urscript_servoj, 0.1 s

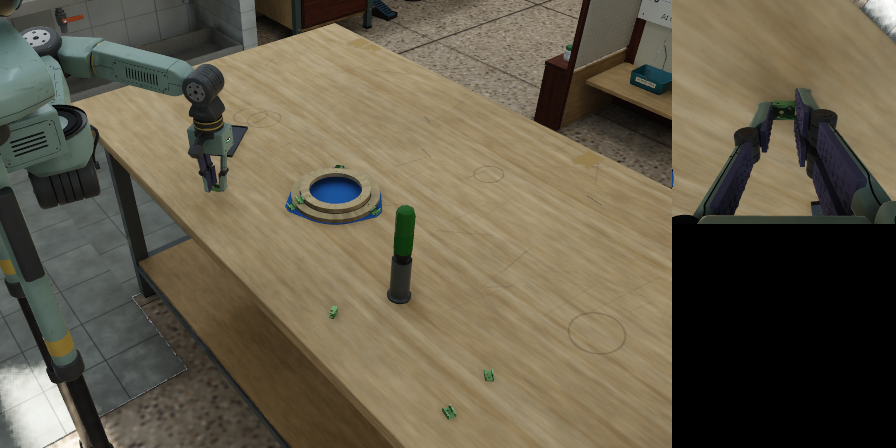R joints -79 103 86 135 78 84 89, 558 59 47, 0 0 -100, -57 82 0, 19. Torso joints 581. Base. Camera -6 -1103 927, 48 62 -62, 79 -62 0
servoj([-1.3757, 1.7928, 1.4941, 2.3548, 1.3619, 1.4709, 1.5569])
rq_move(214)
set_torso([0.581])
set_base([0.000, 0.000, 0.0000])

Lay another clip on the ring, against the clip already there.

servoj([-1.2678, 1.8205, 1.4717, 2.2361, 1.3162, 1.4961, 1.5368])
rq_move(230)
